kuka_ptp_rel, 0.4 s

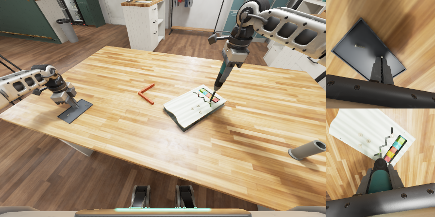R joints 91 42 -84 77 -91 97 -44, 529 -253 202, 0 0 -100, 99 -17 0, 34. L joints 71 49 -84 43 -92 75 93, 524 483 15, 0 0 -100, 99 16 0, 2. Torso joints 369. Base. Head 0 50. Camera 116 0 478, 64 0 -76, 0 -100 0

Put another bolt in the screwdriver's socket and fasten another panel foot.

R: PTP_REL {A1 -1.06, A2 -0.65, A3 4.43, A4 -0.59, A5 -1.73, A6 3.44, A7 -0.16}
R: GRIP(0.4)
L: PTP_REL {A1 1.45, A2 1.12, A3 -0.02, A4 1.94, A5 -0.26, A6 1.56, A7 0.88}
L: GRIP(0.0)
SET_torso({t1 -14.0})
